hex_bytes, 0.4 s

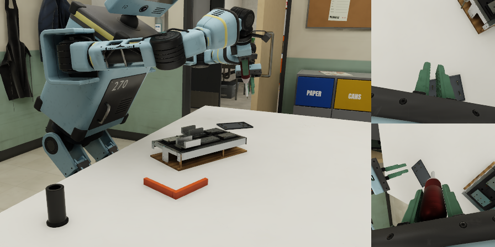R 228 123 1307, 20 85 48, -1 49 -87, 34. L 291 241 1501, 7 88 -48, -99 10 5, 12. Base. Camera 422, 0 25 97, 100 -2 0

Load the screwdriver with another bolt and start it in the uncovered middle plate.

5088F181A4AE6D280CFEE4C88BF96B79B512620E46800800800
